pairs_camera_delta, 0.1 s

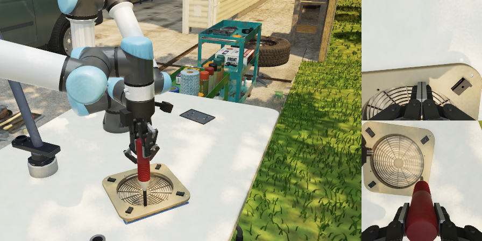R -106 71 968, 0 90 44, 57 37 -73, 35. L -134 157 1221, 0 90 44, 93 -16 34, 0. Camera 732, 1 -90 -44

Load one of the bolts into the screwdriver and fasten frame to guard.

R: position x=-1 y=+3 z=+1 grip=-10 | L: position x=-1 y=+6 z=+5 rotation rx=+0.1 ry=-0.1 rz=+0.2
